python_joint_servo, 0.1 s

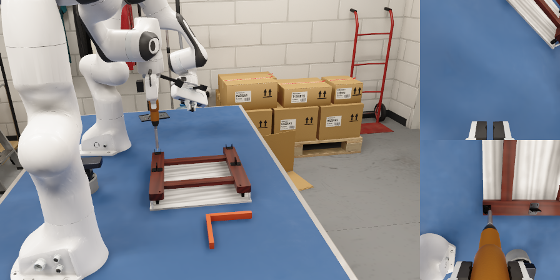R joints 7 1 61 130 -1 50 69, 256 120 254, 0 0 -100, 0 -100 0, 35. L joints -40 13 4 143 39 60 63, 405 505 104, 0 -69 -73, -77 -47 44, 6. Camera 319 -1138 618, 9 92 -38, 99 -11 -3
right.servo_j([0.119, 0.024, 1.065, 2.270, -0.025, 0.865, 1.203])
right.gripper.move(0.035)
left.servo_j([-0.701, 0.222, 0.067, 2.489, 0.679, 1.050, 1.102])
left.gripper.move(0.006)

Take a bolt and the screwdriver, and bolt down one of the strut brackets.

right.servo_j([0.119, 0.022, 1.065, 2.268, -0.024, 0.867, 1.202])
right.gripper.move(0.000)
left.servo_j([-0.700, 0.187, 0.018, 2.527, 0.599, 0.960, 1.187])
left.gripper.move(0.008)
